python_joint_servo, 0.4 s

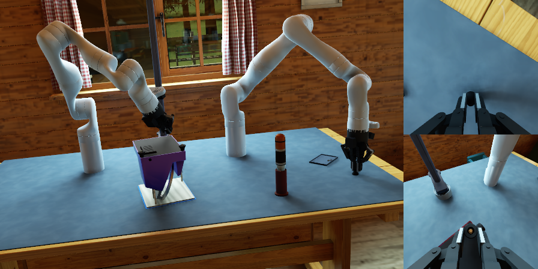R joints 1 44 -48 87 -9 74 111, 323 12 231, -58 33 -75, 49 87 1, 23. L joints -43 49 4 83 -5 48 109, 445 723 38, 0 -1 -100, 87 50 0, 13. Camera 1786 22 599, -96 8 -27, 11 99 -8
right.servo_j([0.023, 0.763, -0.837, 1.524, -0.158, 1.286, 1.929])
right.gripper.move(0.023)
left.servo_j([-0.758, 0.860, 0.076, 1.457, -0.080, 0.830, 1.910])
left.gripper.move(0.013)

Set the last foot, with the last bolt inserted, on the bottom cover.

right.servo_j([0.040, 0.763, -0.839, 1.554, -0.159, 1.244, 1.923])
right.gripper.move(0.000)
left.gripper.move(0.000)
